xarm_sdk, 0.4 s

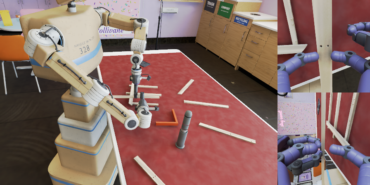R 411 -16 117, -27 94 -23, 6 -22 -97, 18, tips 0 -18 130, 0 17 131. L 368 14 109, 7 -18 -98, 25 -95 19, 19, tips 0 20 130, 0 -16 130. Base. Camera 575 -885 758, -17 81 -56, 97 24 6
right.set_servo_cartesian([411.0, -15.9, 117.4, -103.0, 0.0, 16.2])
right.set_gripper_position(123)
right.move_thumb(0.0, -17.8, 129.9)
right.move_index(0.0, 17.0, 130.5)
left.set_servo_cartesian([368.2, 14.0, 108.9, 169.2, -1.1, 15.1])
left.set_gripper_position(125)
left.move_thumb(0.0, 19.6, 130.0)
left.move_index(0.0, -15.5, 130.5)
base.move(0.0, 0.0, 0.0)

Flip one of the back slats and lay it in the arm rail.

right.set_servo_cartesian([411.0, -19.2, 119.0, -102.9, 0.0, 16.4])
right.set_gripper_position(122)
right.move_thumb(0.0, -17.3, 129.6)
right.move_index(0.0, 17.7, 130.5)
left.set_servo_cartesian([368.1, 14.3, 109.0, 169.2, -1.1, 15.1])
left.set_gripper_position(25)
left.move_thumb(0.0, 12.3, 125.7)
left.move_index(0.0, -3.5, 124.5)
base.move(0.1, -0.1, 0.0)
